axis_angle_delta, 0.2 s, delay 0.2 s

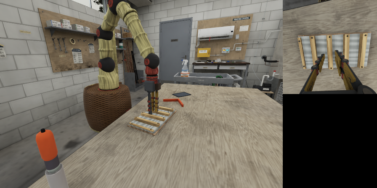R 471 -163 829, 0 0 -100, 15 99 0, 38. Base. Camera 712 -817 1141, -41 86 -29, 91 42 -3

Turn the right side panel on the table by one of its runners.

position: 0.0 0.0 -2.1; rotation: 0.00 -1.00 -0.01 0.1; gripper: 3.7
